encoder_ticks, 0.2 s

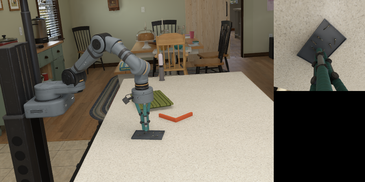R joints 0 30 44 84 -15 62 -119, 595 -206 40, 1 1 -100, 95 -31 0, 5. Torso joints 648. Base. Camera 713 -1645 631, -10 96 -27, 99 8 -8
2044,2386,2544,3000,1874,2748,699,5,648,0,0,2048

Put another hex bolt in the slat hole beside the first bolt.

2049,2379,2513,2996,1907,2807,707,0,648,0,0,2048
